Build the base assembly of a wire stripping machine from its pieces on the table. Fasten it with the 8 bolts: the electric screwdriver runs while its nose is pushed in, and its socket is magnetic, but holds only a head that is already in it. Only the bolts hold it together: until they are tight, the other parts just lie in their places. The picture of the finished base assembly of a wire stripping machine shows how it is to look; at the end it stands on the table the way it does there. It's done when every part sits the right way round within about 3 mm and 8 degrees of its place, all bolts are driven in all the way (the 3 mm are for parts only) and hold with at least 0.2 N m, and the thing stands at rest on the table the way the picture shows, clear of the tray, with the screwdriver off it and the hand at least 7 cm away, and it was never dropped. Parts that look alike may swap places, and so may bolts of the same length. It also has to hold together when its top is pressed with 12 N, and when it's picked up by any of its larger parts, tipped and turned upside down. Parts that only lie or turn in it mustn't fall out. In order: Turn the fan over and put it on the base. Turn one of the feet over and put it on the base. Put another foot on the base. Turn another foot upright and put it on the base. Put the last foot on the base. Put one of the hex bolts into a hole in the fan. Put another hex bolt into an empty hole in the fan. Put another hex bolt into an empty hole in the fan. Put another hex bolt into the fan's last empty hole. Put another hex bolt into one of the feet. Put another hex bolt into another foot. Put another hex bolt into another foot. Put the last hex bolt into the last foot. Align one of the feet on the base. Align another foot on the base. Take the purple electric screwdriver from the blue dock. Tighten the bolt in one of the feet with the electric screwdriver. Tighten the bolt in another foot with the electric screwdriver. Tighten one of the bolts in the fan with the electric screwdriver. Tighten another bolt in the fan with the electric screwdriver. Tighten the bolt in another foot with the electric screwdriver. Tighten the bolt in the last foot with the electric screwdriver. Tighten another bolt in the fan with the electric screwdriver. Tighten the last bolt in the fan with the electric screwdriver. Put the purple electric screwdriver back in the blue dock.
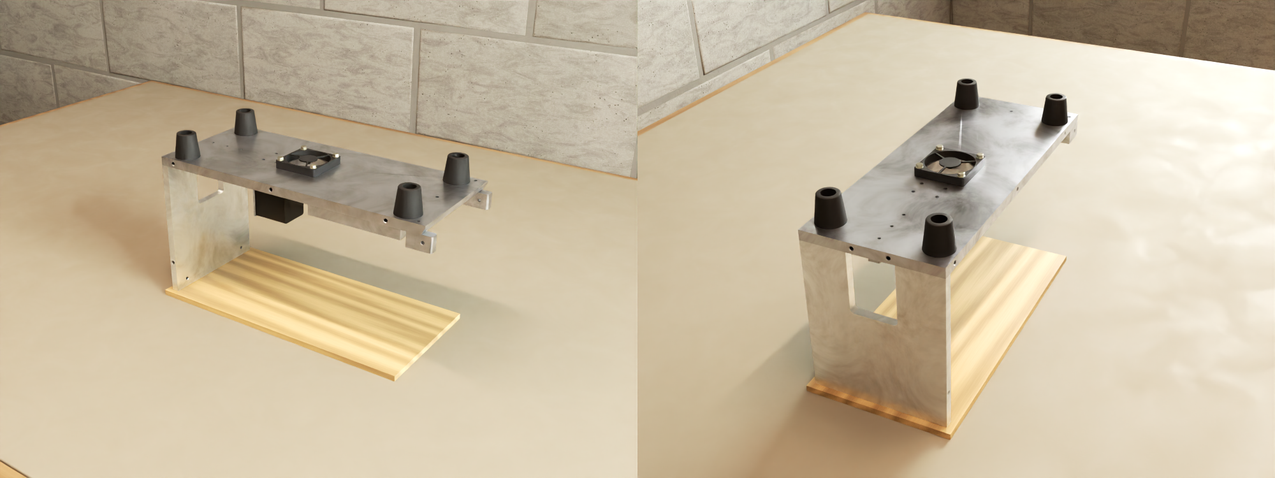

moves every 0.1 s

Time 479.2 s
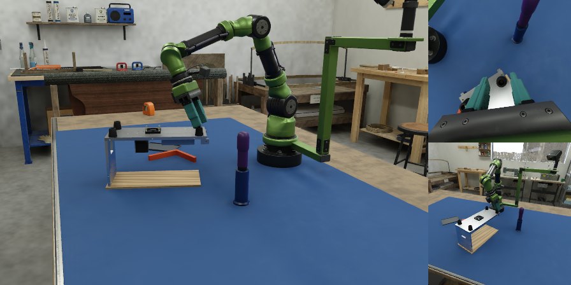C515 R493567545540591487470500405042e537493585

R500500500
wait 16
R500502500
R499508500
R499512500
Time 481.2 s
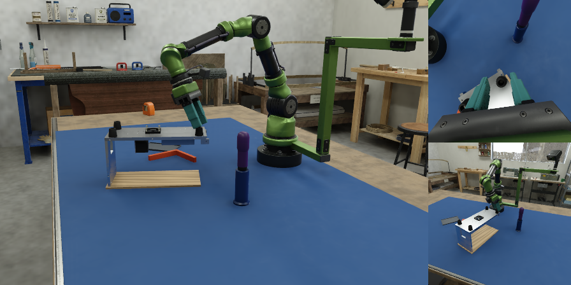C515 R493568545540591487470500405042e537494585

R499511500
R499509500
R500506500
R500504500
